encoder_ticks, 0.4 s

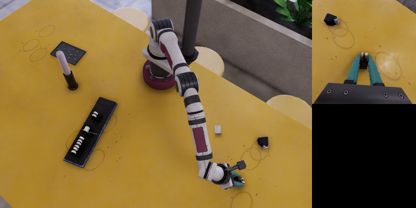R joints -53 75 48 25 72 52, 220 541 780, -46 42 -78, 69 73 -1, 22. Camera 673 495 1875, -41 -32 -85, -62 79 0
1445,2904,2595,2336,2862,2644,22

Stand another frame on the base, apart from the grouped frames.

1451,2845,2640,2264,2893,2582,0
